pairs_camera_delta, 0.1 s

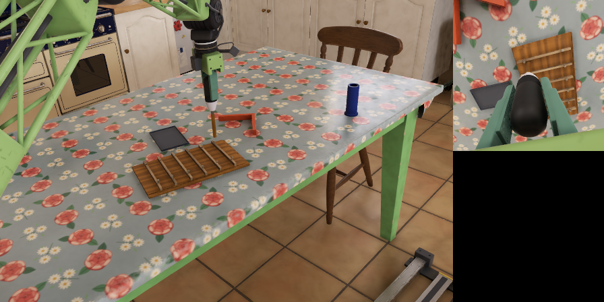R -44 -160 1186, 8 86 51, 44 42 -79, 36. Base. Camera 633, -7 -86 -50

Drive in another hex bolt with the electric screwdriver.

position x=+0 y=+0 z=+0 rotation rx=+0.1 ry=-0.1 rz=+0.1 grip=-36 | base forward=+0 left=+0 turn_left=+0.0
